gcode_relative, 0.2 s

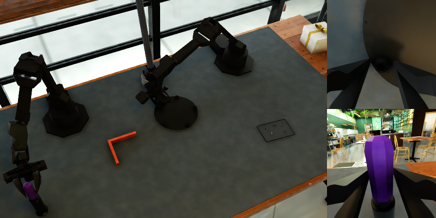R 475 -677 153, 99 -1 -12, -1 -100 0, 36. L 188 -48 22, 0 0 -100, 97 24 0, 36. Camera 1222 -504 1310, -59 28 -76, 43 90 0

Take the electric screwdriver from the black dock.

T1 G91 G1 X0.1 Y0.3 Z0.1 A0.0 B0.0 C0.2 S19.7
T2 G91 G1 X-0.1 Y0.1 Z-0.3
